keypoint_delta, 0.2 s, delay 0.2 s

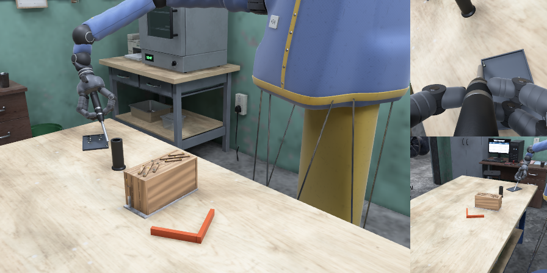R -410 493 1472, 37 75 -55, -92 36 -12, 16, tips 0 -24 159, 15 18 159, -15 11 160. Base. Camera 593, 0 37 93, 100 0 0

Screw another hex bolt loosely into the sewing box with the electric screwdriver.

R480548539504452460535448463t500513493i500485492m500496498
